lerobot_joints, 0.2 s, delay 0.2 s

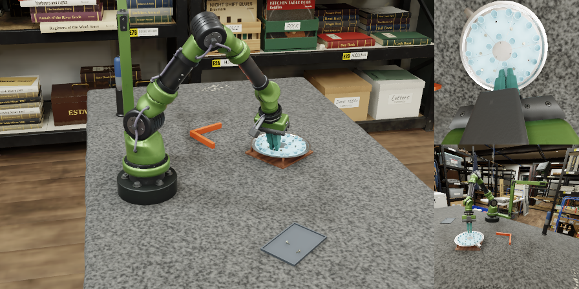R joints 34 32 48 120 -27 25 -33, 410 101 819, 25 29 -92, 76 -65 0, 6. Camera -90 -1337 1534, 19 88 -43, 98 -21 1
{"j1.pos": 34.4, "j2.pos": 31.6, "j3.pos": 48.0, "j4.pos": 119.6, "j5.pos": -26.6, "j6.pos": 25.4, "j7.pos": -33.1, "grip.pos": 7}

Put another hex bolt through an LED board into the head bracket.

{"j1.pos": 33.7, "j2.pos": 32.0, "j3.pos": 47.2, "j4.pos": 119.8, "j5.pos": -26.9, "j6.pos": 24.5, "j7.pos": -32.5, "grip.pos": 4}
